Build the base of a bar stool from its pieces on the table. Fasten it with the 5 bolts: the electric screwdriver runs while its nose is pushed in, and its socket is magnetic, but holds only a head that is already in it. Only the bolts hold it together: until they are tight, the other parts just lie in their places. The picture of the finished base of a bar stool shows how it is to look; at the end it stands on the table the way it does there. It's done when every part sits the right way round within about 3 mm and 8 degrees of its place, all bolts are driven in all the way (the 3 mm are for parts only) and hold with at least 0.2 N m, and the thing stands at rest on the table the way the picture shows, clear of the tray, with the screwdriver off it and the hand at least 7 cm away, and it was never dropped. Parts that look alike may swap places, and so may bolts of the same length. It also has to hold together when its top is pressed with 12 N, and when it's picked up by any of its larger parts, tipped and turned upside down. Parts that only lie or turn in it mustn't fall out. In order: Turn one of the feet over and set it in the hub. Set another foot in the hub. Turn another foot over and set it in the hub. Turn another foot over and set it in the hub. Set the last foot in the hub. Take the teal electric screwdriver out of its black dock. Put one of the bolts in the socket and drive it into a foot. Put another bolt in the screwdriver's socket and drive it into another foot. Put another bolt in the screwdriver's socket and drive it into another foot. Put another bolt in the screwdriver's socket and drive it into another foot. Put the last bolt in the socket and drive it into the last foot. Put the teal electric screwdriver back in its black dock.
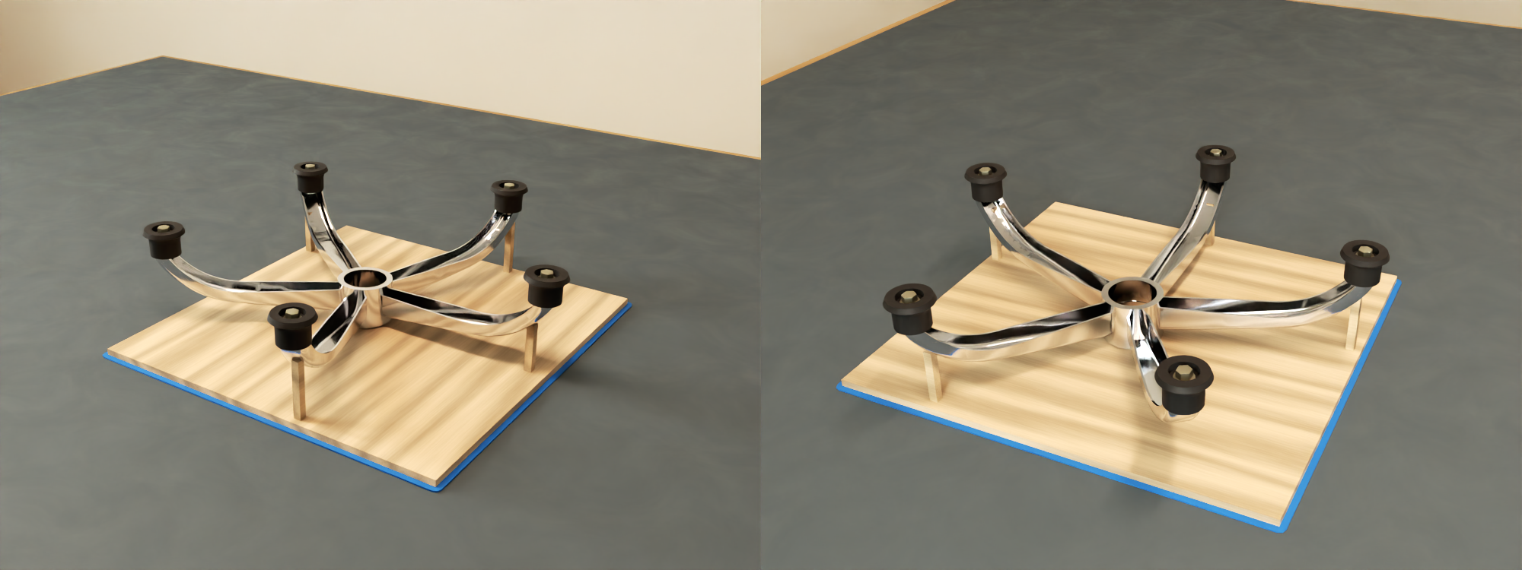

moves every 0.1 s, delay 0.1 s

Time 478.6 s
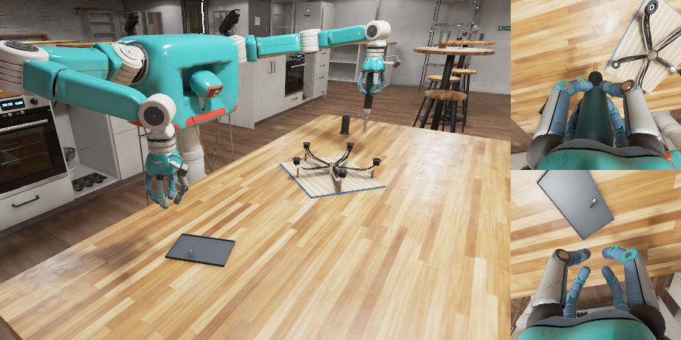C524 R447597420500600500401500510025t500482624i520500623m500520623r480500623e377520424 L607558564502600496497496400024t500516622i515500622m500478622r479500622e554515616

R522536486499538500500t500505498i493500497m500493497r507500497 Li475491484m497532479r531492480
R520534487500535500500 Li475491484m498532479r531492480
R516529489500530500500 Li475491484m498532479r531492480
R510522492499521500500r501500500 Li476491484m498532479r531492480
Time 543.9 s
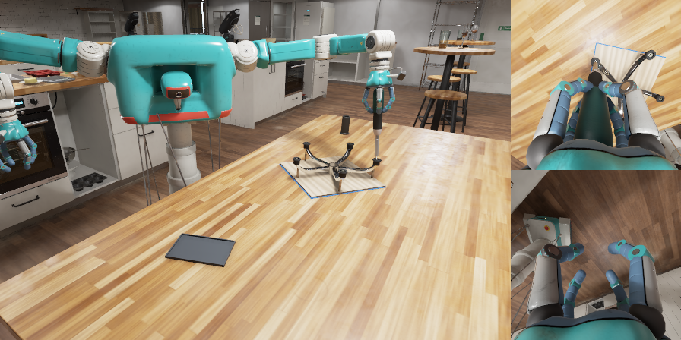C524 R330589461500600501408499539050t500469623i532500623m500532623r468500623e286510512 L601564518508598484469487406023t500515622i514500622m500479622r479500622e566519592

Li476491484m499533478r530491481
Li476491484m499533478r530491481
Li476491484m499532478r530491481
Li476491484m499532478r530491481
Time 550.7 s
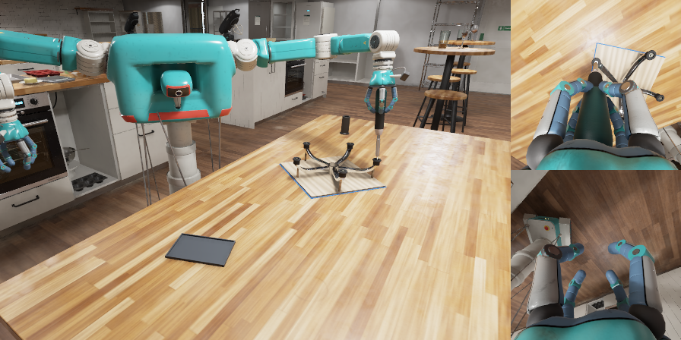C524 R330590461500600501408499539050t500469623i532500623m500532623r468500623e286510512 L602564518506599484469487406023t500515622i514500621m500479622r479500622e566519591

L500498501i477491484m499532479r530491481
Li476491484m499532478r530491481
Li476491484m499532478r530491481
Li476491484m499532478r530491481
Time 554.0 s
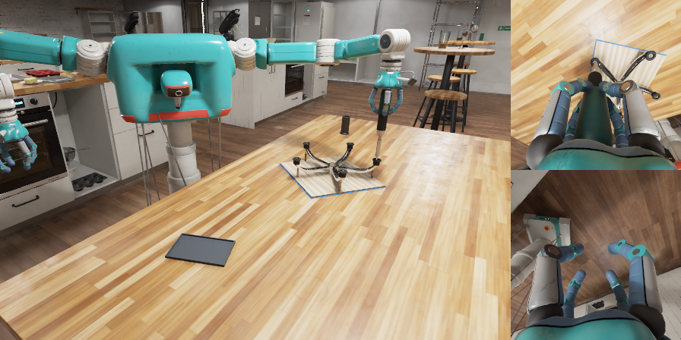C524 R330590461500600501408499539050t500469623i532500623m500532623r468500623e285510512 L603564513502600497470497405023t500515622i514500621m500479622r479500622e566523576

Li477491484m499532478r530491481
Li477491484m499532478r530491481
Li477491484m499532479r530491481
Li477491484m499532479r530491481e500496500
Li477491484m499532479r530491481
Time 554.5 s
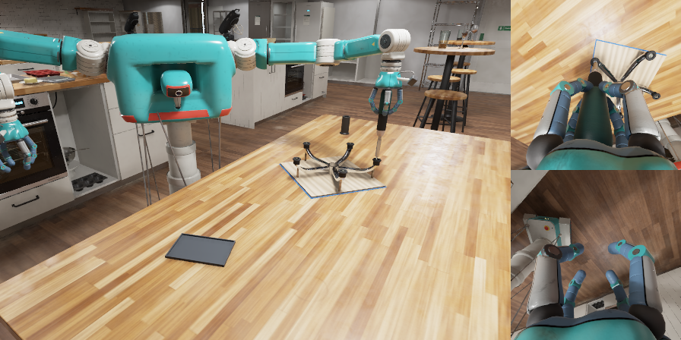C524 R330590461500600501408499539050t500469623i532500623m500532623r468500623e286510512 L603564513501600496470497405023t500515622i514500621m500479622r479500622e566523576

L500496501i477491484m499532478r530491481
L499494501i477491484m499532479r530491481
L499490501i477491484m499532478r530491481
L498486504498500499500i477491484m499532478r530491481
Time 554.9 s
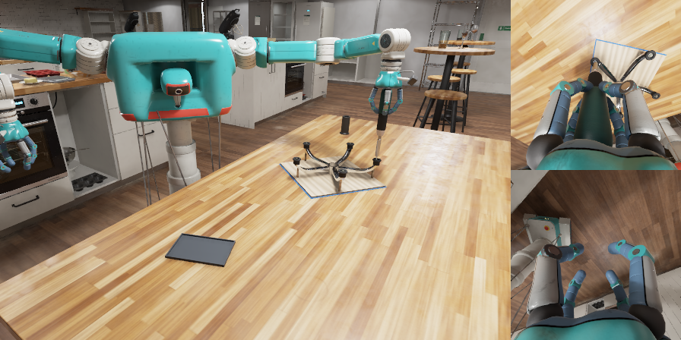C524 R330590461500600501408499539050t500469623i532500623m500532623r468500623e286509511 L603563513501600497470497405023t500515622i514500621m500479622r479500622e566522576

L496484508495500498500i477491484m499532478r530491481
L495484513493500497500i477491484m499532478r530491481
L495485514493501497500i477491484m499532478r530491481
L496488512494501497500i477491484m499532478r530491481
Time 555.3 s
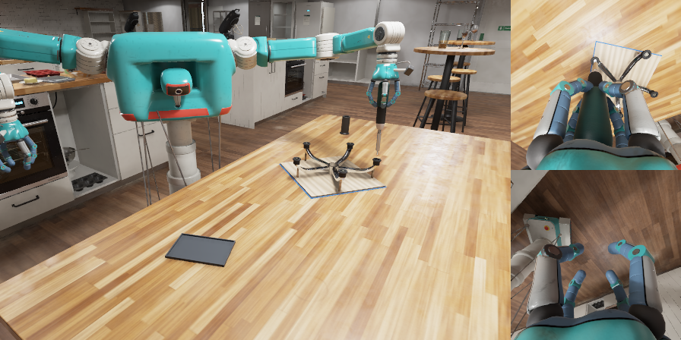C524 R330590461500600501408499539050t500469623i532500623m500532623r468500623e286509511 L602558516505599489470491405023t500515622i514500621m500479622r479500622e566519584

L497491508496500498500i477491484m499532478r530491481
Li477491485m499532479r530491482
L499496501i477491484m499532479r530491481
Li477491485m499532479r530491482
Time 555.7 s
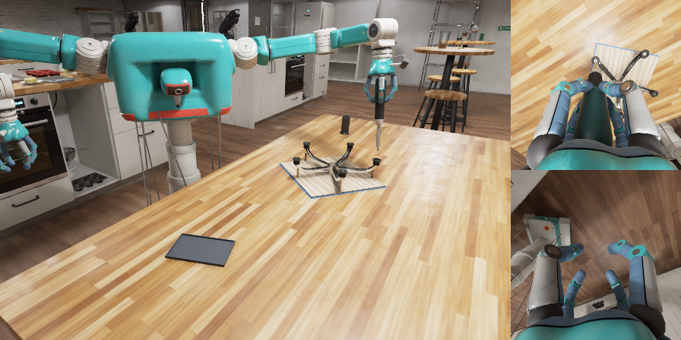C524 R330590461500600501408499539050t500469623i532500623m500532623r468500623e286509511 L601556519507598484469487406023t500515622i514500621m500479622r479500622e565514592

Li477491484m499532478r530491481
Li477491484m499532478r530491481
Li477491485m499532479r530491482
Li477491485m499532479r530491482
Li477491485m499532479r530491482
Li477491485m499532479r530491481
Li477491485m499532479r530491481
Li477491485m499532479r530491481
Li477491485m499532479r530491481
Li477491485m499532479r530491481
Li477491485m499532479r530491481
Li477491485m499532479r530491481
L500499500i477491485m499532479r530491481
L500501500i477491485m499532479r530491481
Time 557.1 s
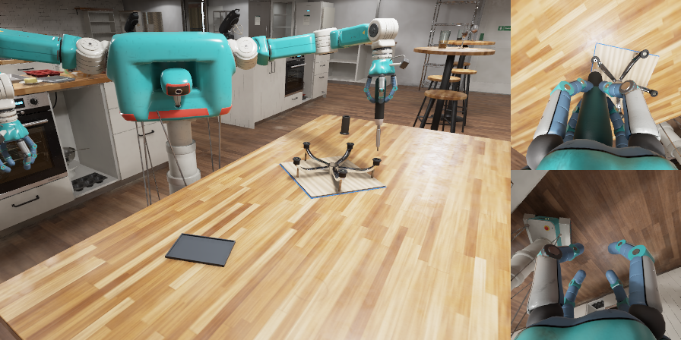C524 R330590461500600501408499539050t500469623i532500623m500532623r468500623e286509511 L601556519507598484469487406023t500515622i514500621m500479622r479500622e565514591

L500502500i477491485m499532479r530491481
L500502501i477491485m499532479r530491481
L500502501i477491485m499532479r530491481
L500502500i477491485m499532479r530491481
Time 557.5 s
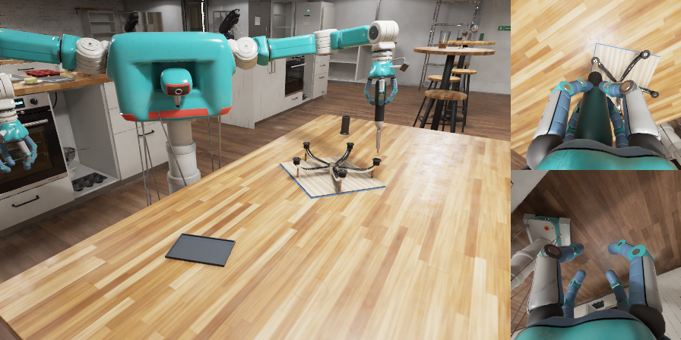C524 R330590461500600501408499539050t500469623i532500623m500532623r468500623e286509511 L601558518507599484469487406023t500515622i514500621m500479622r479500622e566515591

L500502500i477491485m499532479r530491481
L500503501i477491485m499532479r530491481
L500503501i477491485m499532479r530491481
L500503501i477491485m499532479r530491481
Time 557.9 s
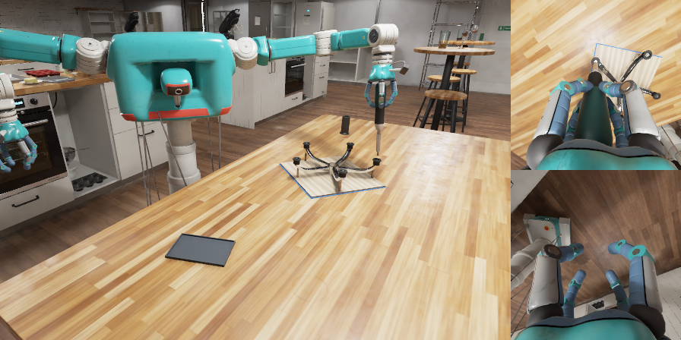C524 R330590461500600501408499539050t500469623i532500623m500532623r468500623e286509511 L601560518507598484469487406023t500515622i514500621m500479622r479500622e566516591

L500503501i477491485m499532479r530491481
L500503501i477491485m499532479r530491481
L499502500i477491485m499532479r530491481
L499502500i477491485m499532479r530491481
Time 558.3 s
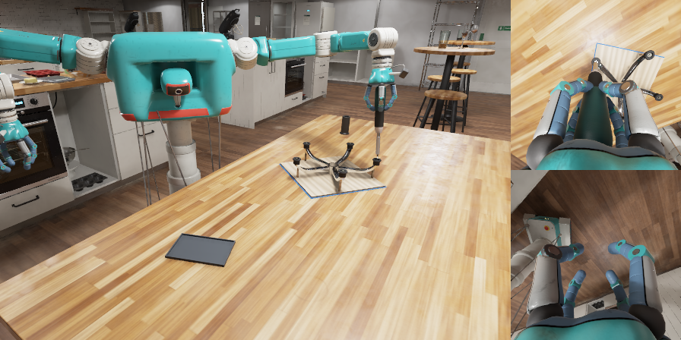C524 R330590461500600501408499539050t500469623i532500623m500532623r468500623e286509511 L602563518507598484469487406023t500515622i514500621m500479622r479500622e566516592

L499502501i477491485m499532479r530491481
L499502501i477491485m499532479r530491481
L500501500i477491485m499532478r530491481
L500500500i477491485m499532479r530491481
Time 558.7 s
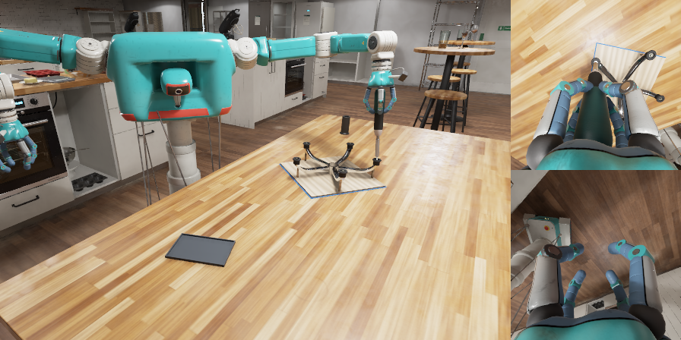C524 R330590461500600501408499539050t500469623i532500623m500532623r468500623e286509511 L602565518507598484469487406023t500515622i514500621m500479622r479500622e566517592

Li477491485m499532479r530491481
Li477491485m499532479r530491481
L499497501i477491485m499532479r530491481
Li477491485m499532479r530491481
Li477491485m499532479r530491481
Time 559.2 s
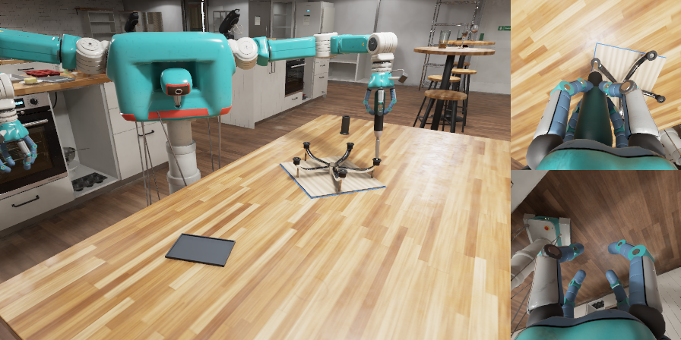C524 R330590461500600501408499539050t500469623i532500623m500532623r468500623e286509511 L602566518507598484469487406023t500515622i514500621m500479622r479500622e566518591

Li477491485m499532479r530491481
Li477491485m499532479r530491481
Li477491485m499532479r530491481
Li477491485m499532479r530491481
Li477491485m499532479r530491481
L501497499501500500500i477491485m499532479r530491481
L501497497503500501500i477491485m499532479r530491481
